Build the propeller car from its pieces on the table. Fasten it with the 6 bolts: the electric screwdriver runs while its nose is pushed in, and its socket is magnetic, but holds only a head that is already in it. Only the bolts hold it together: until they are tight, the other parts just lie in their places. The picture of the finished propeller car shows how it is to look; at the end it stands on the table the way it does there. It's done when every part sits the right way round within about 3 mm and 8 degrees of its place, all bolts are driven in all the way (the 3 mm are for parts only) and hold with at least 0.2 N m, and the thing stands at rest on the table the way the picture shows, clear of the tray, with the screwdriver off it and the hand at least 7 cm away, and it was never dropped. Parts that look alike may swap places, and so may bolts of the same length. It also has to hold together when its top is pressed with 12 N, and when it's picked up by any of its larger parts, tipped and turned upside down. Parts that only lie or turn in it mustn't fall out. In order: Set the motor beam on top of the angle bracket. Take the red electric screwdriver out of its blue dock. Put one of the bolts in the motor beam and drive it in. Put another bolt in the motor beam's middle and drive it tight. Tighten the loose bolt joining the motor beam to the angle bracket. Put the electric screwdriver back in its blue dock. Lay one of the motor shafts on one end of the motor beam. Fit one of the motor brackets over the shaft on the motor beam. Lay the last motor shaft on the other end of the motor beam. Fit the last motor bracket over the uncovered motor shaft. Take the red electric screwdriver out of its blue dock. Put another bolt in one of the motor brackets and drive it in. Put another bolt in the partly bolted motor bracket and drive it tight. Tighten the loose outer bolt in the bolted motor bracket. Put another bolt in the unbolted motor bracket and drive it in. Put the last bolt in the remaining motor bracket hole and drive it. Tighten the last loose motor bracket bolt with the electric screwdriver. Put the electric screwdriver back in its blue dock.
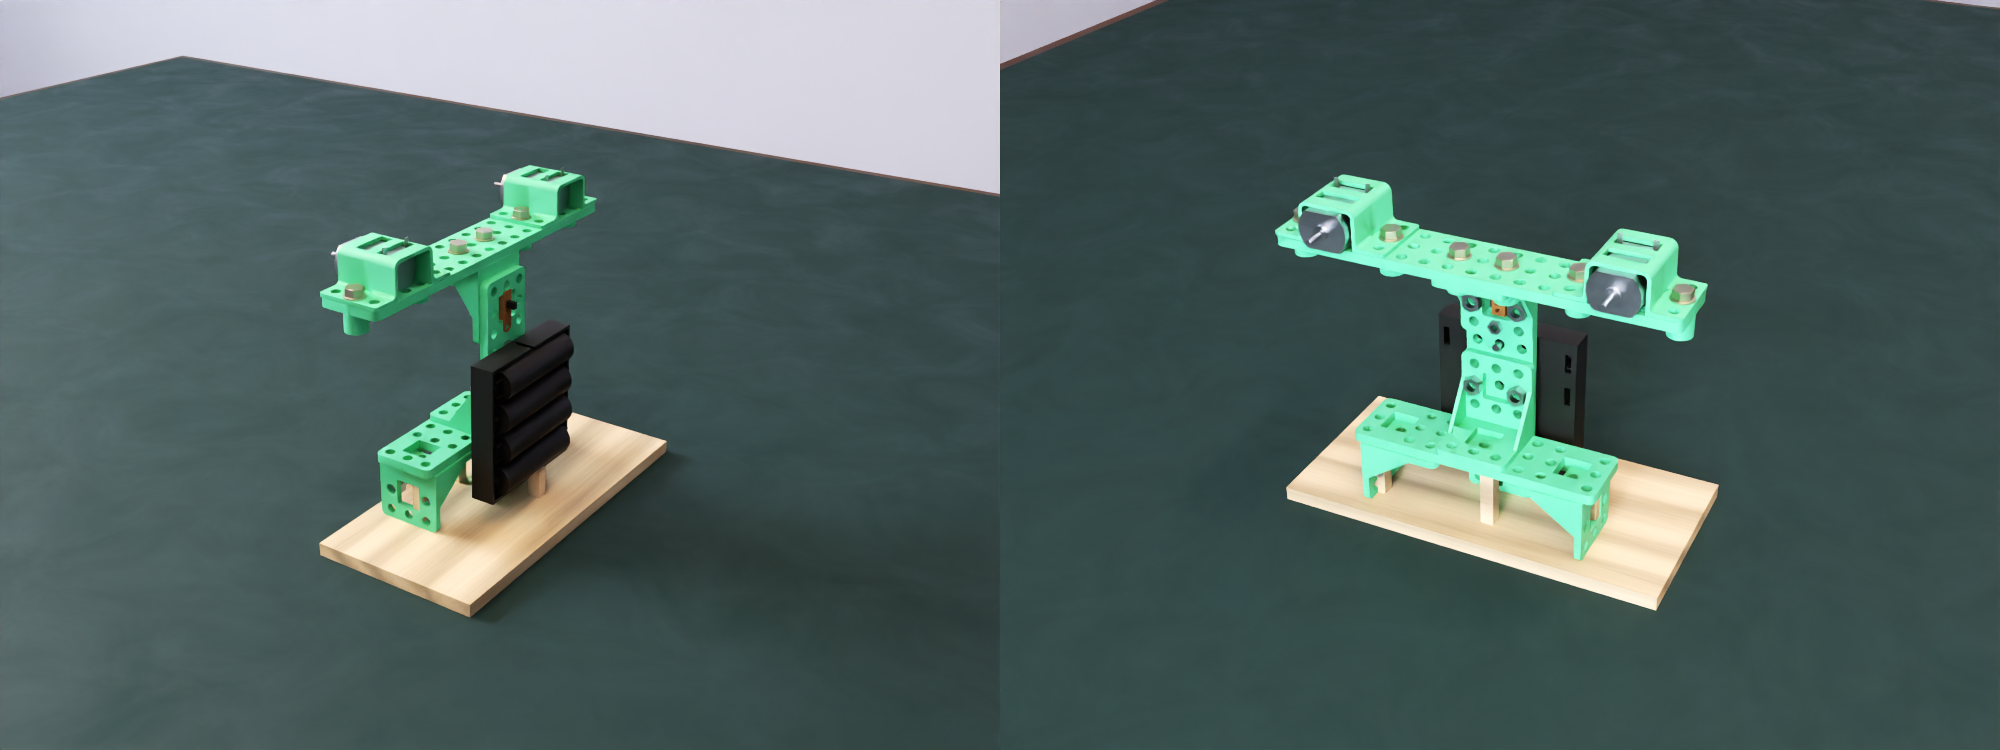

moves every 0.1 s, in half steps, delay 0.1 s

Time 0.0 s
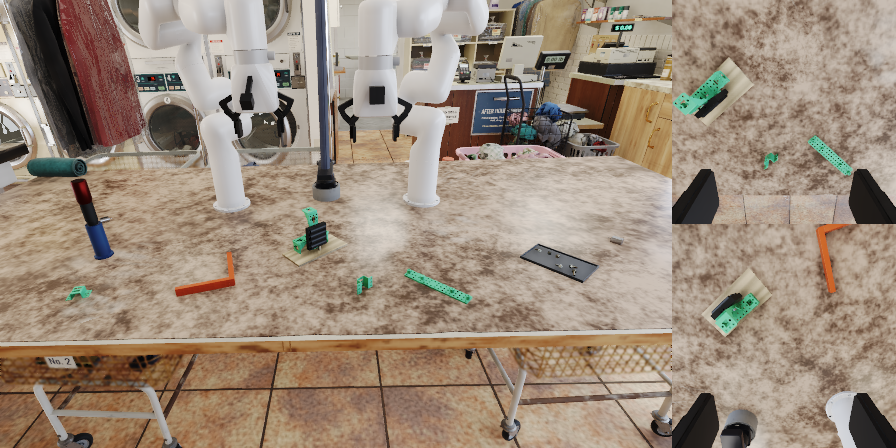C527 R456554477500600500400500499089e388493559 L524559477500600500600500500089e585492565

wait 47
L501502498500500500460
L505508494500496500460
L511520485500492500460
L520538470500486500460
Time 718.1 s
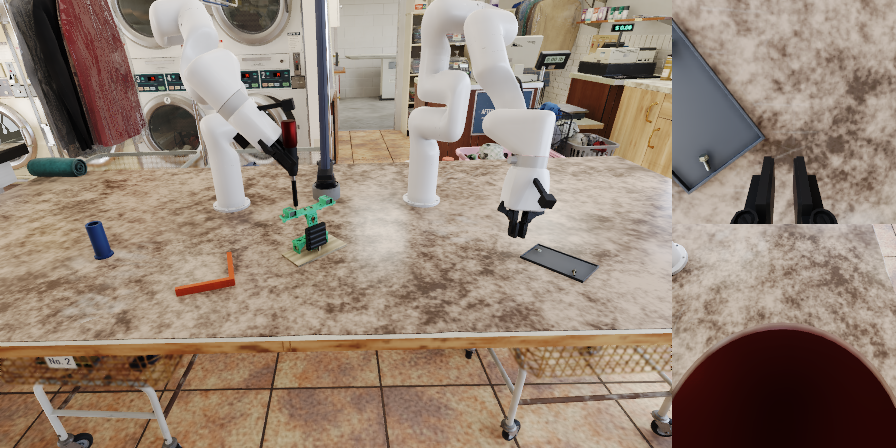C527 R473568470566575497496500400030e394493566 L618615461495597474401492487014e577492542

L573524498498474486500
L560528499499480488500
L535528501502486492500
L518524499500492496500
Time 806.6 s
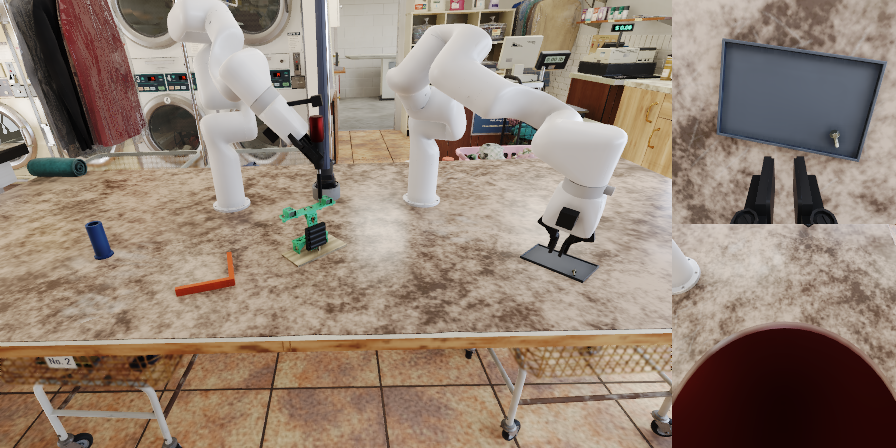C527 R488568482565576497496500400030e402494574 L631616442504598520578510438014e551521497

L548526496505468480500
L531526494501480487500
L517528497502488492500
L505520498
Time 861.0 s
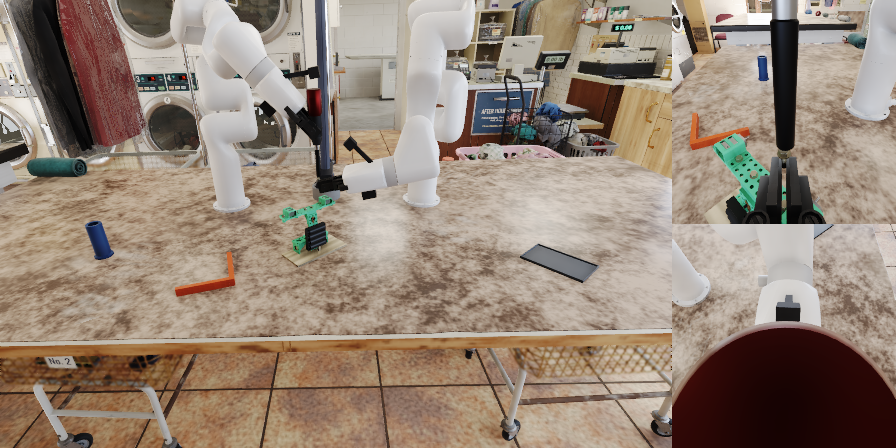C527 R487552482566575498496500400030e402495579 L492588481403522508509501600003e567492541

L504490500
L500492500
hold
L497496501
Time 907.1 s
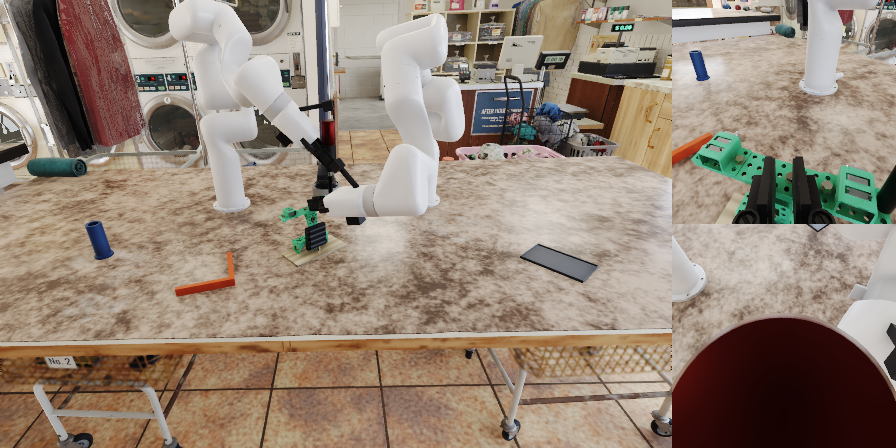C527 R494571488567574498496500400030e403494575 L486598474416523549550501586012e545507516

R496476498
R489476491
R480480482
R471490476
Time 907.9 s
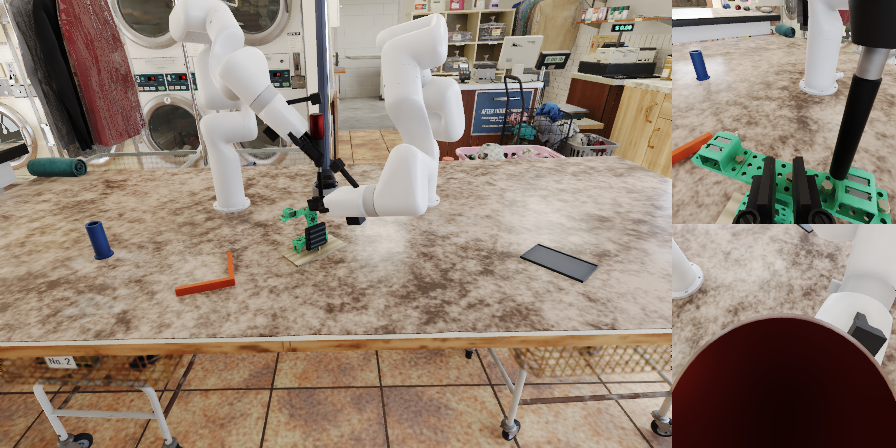C527 R488568482567574498497500400030e403494575 L486598474416523549550501586012e545507516

R496512498
R498504499
hold
hold
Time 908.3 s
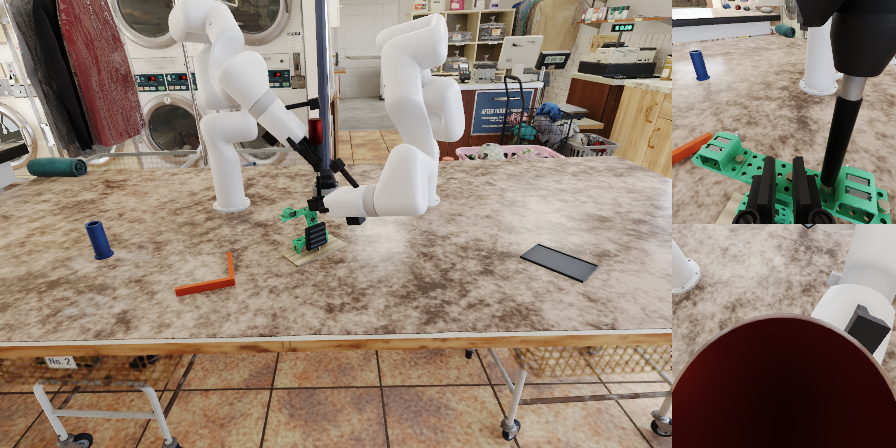C527 R487570482567574497496500400030e403494574 L486598474416523549550501586012e545507516

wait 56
R500502500
R500504500
R499508502
R500506500
R500506500
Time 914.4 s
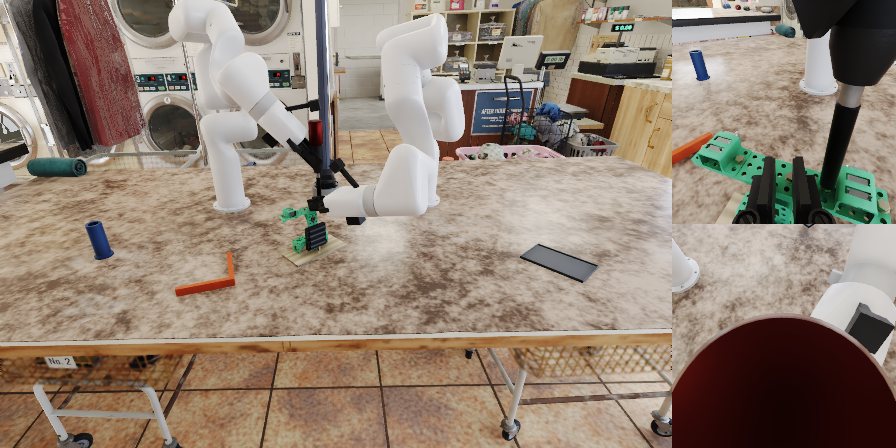C527 R487571482567574498496500400030e403494574 L486598474416523549550501586012e545506516

R499506502
R499508502
R498510504
hold
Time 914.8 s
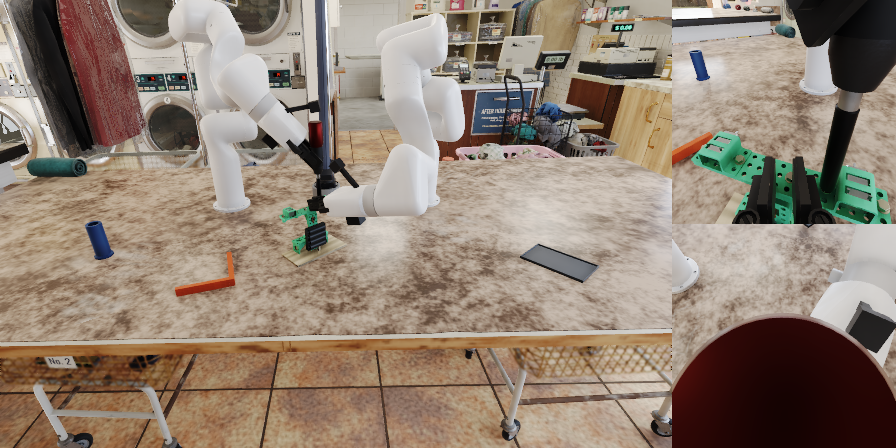C527 R487571482567574497496500400030e403494574 L486598474416523549550501586012e545506516

R498510504
hold
R498512504
hold
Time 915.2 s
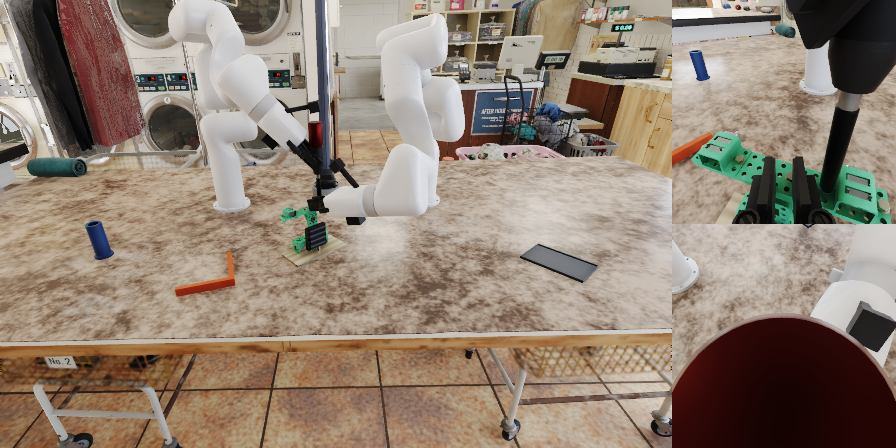C527 R487572482567574497496499400030e403494574 L486598474416523549550501586012e545506516

hold
hold
R499508502
R499510502
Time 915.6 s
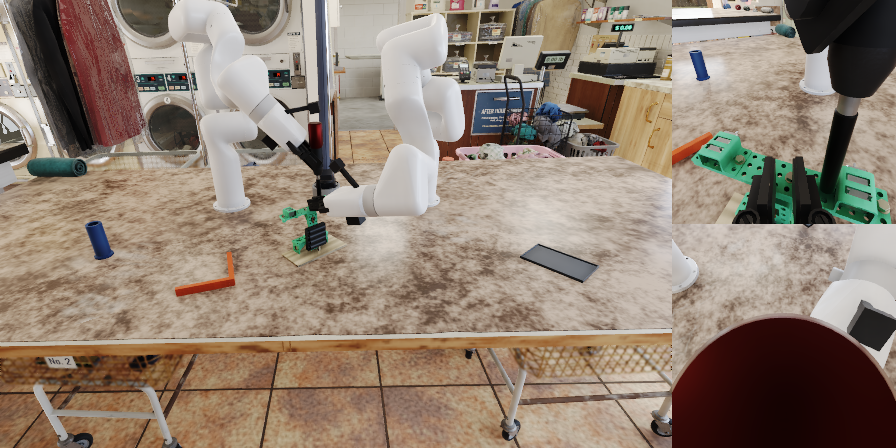C527 R487572482567574497496499400030e403494574 L486598474416523549550501587012e545506516

R499510502
R499510502
R498512504
hold
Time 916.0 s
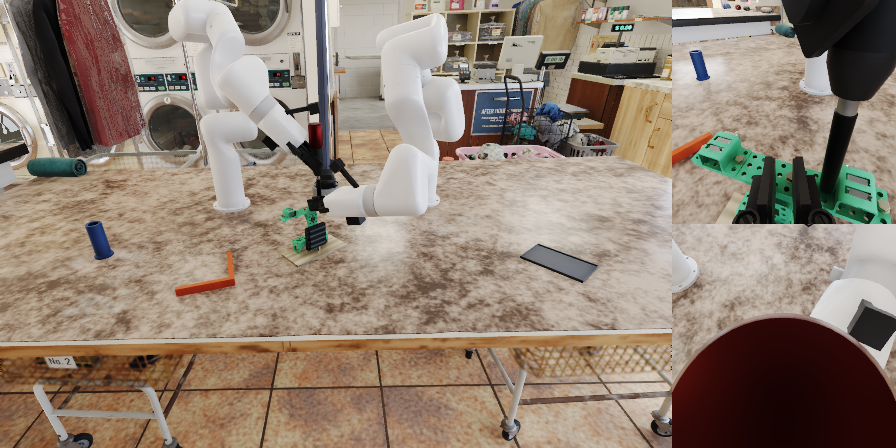C527 R487572482567574497496500400030e403493574 L486598474416523549550501587012e545506516

hold
hold
hold
hold
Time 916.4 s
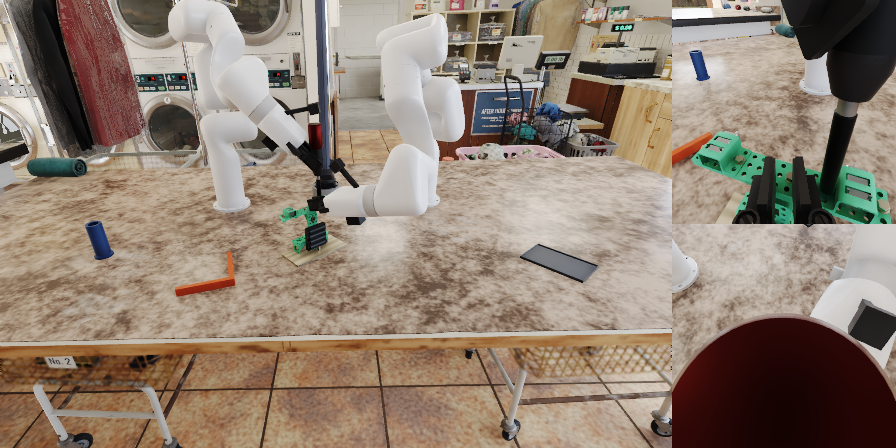C527 R487573482567574497496499400030e403493574 L486598474416523549550501587012e545506516

R499512502
hold
hold
hold
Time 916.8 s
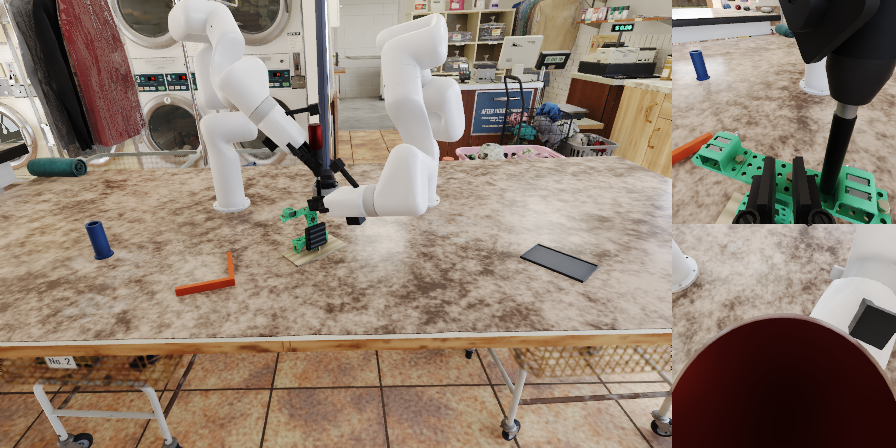C527 R487573482567574497496500400030e403493573 L486598474416523549550501587012e545506516

hold
R498512504
hold
hold
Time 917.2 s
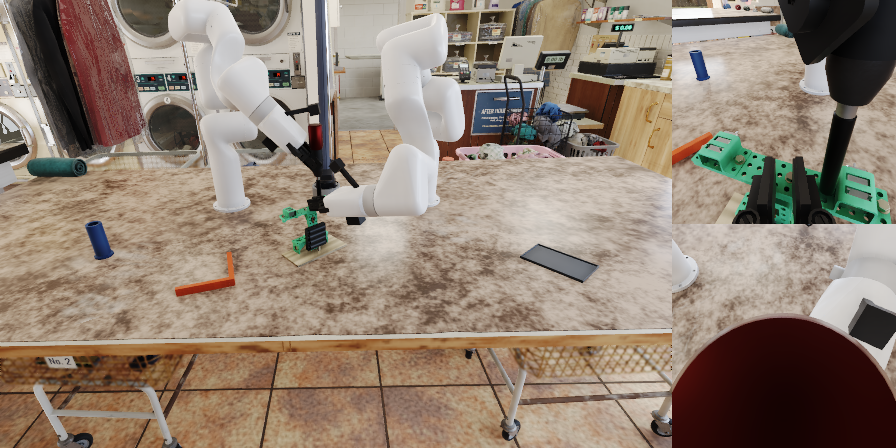C527 R487573482567574497496500400030e403493573 L486598474416523549550501586012e545506516

hold
hold
hold
hold
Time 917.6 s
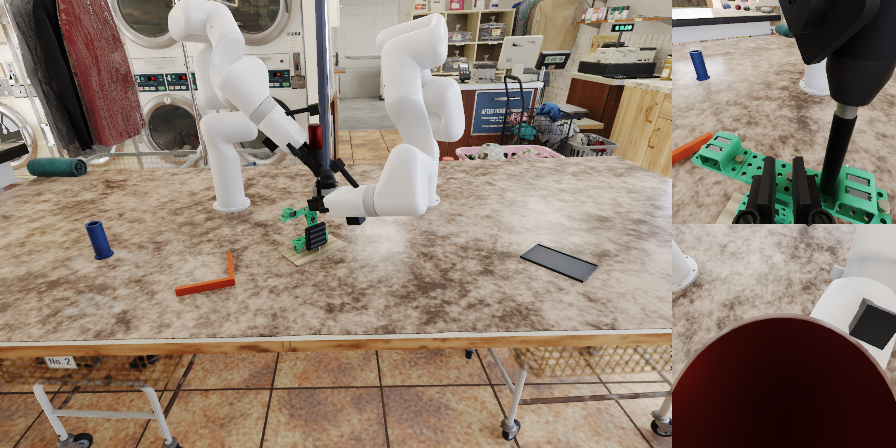C527 R487573482567574497496499400030e403493573 L486598474416523549550501586012e545506516

hold
hold
hold
hold
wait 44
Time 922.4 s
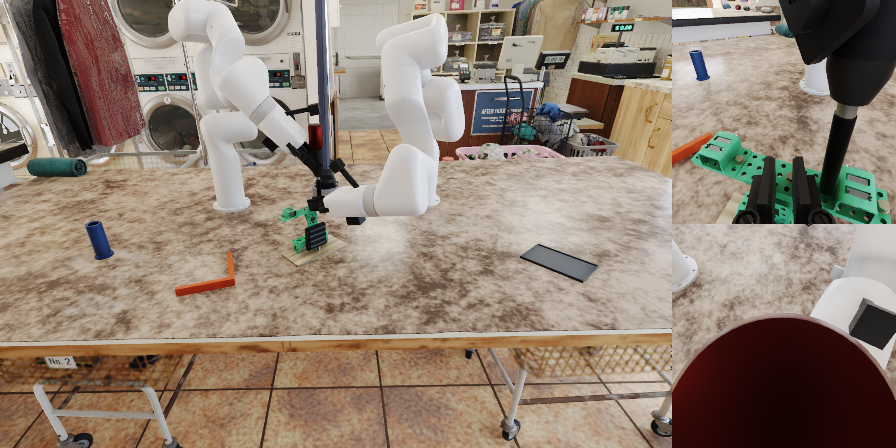C527 R487573482567574497496499400030e403493573 L486598474416523549550501586012e545506516

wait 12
R499508502
R500502500
R501496498
R500494500
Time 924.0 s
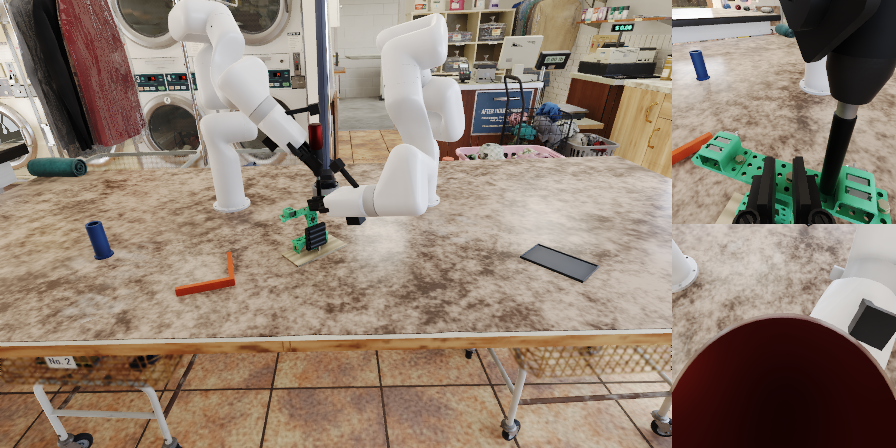C527 R487572482567574498496500400030e403493573 L486598474416523549550501586012e545506516

R500490500
R500484500
R499478497
R498478499
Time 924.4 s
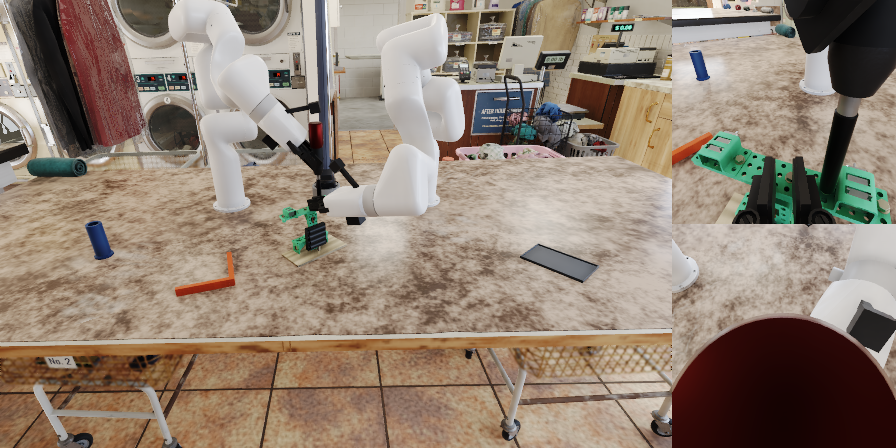C527 R487570482567574497497500400030e403494574 L486598474416523549550501587012e545506516

R498480499
R500480500
R500488500
R500494500
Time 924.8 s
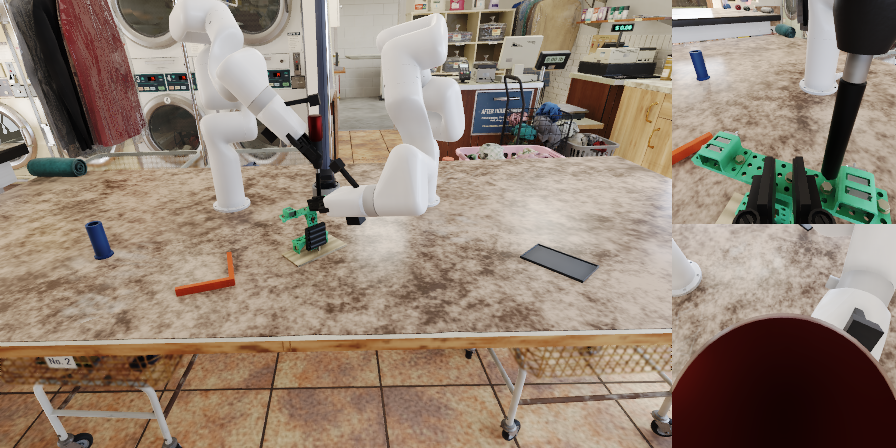C527 R487567482567574497496500400030e403494576 L486598474416523549550501587012e545506516

R500498500
hold
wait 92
R494494499 L502508501
R481486498 L500504500
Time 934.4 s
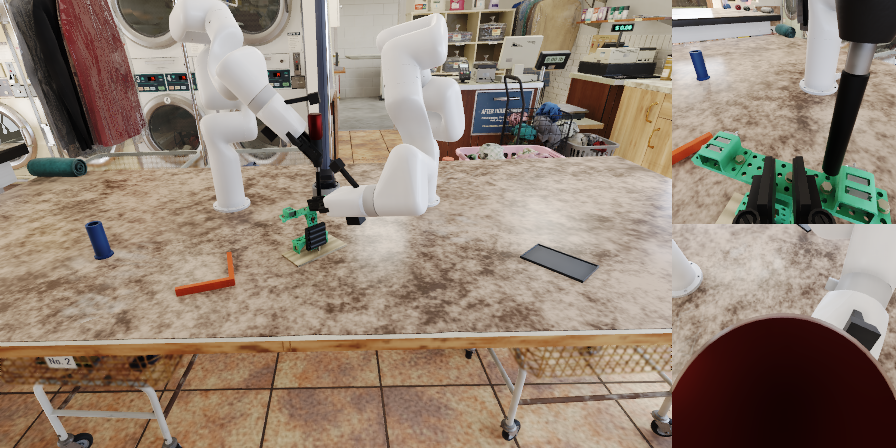C527 R487566482567574498496500400030e403494576 L486598474416523549550500587012e545506516

R452486495 L500500500
R417494495502502501500 L500496500
R397502495 L503488499
R394502496 L509482495
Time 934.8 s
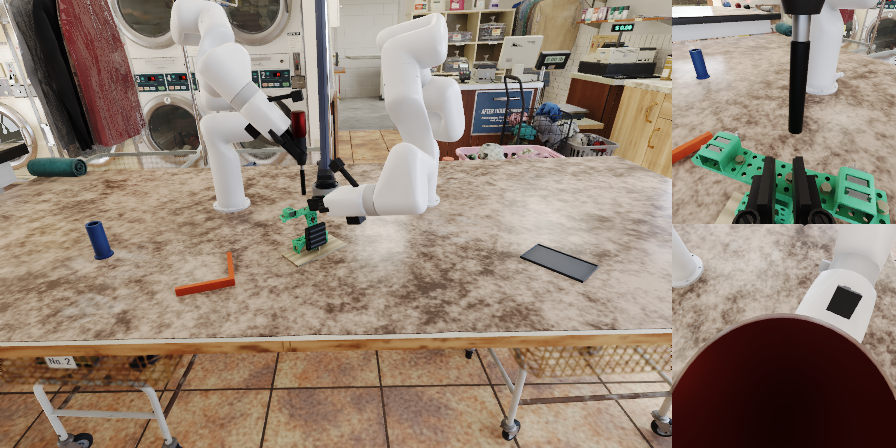C527 R474565481567574497495500400030e401496580 L486597474416524549550500587012e545506517

R394506496500500500500 L529474494496500494500
R389508493500502500500 L553466494494500489533
R392510495 L576462493490500482500
R390506491 L594468501487500476500e560458552
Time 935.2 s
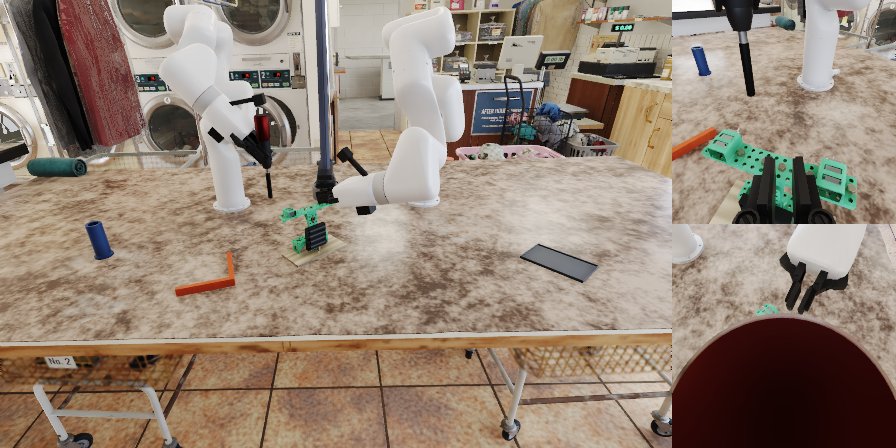C527 R449566480567574496494500400030e401499587 L496591473418532547550500587018e551501523

R391506494502500501500 L601466500484500473500
R391504494502502501500 L603468501485502471500
R395504494 L599468504484502473500
R393508493 L603466501484502473500
